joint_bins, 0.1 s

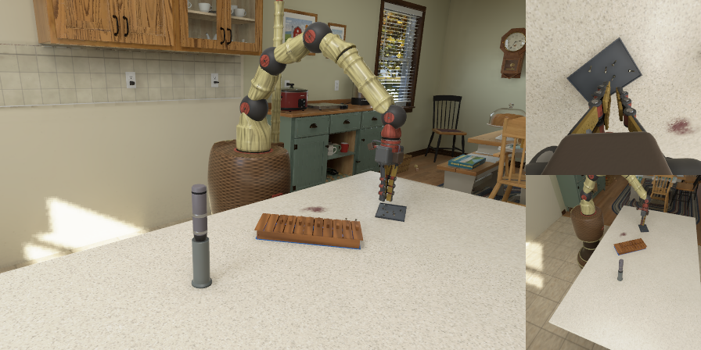R joints -8 27 30 78 -1 45 16, 664 85 62, 0 -1 -100, -12 -99 1, 11. Torso joints 154. Base. Camera 1307 -1064 474, -72 64 -27, 66 75 2

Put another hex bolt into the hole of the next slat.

127 130 128 127 128 128 125 21 128 128 128 128
